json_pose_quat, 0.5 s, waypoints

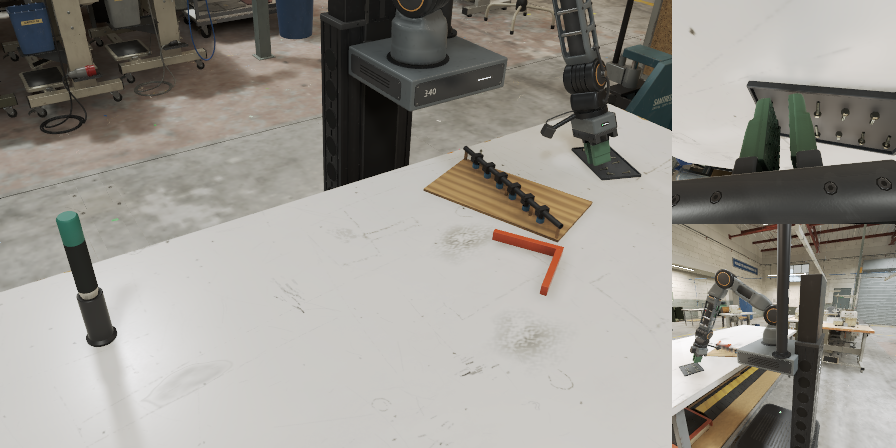R 512 184 37, 35 13 -93, -90 31 -29, 12. Base. Camera 1317 -970 732, -71 41 -57, 50 86 -1
{"arm": {"position": [0.512, 0.184, 0.037], "rotation": [0.182, -0.583, 0.790, -0.051], "gripper": 0.012}, "base": [0.000, 0.000, 0.000]}

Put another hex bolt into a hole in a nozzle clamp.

{"arm": {"position": [0.503, 0.253, 0.040], "rotation": [0.201, -0.581, 0.780, 0.119]}}
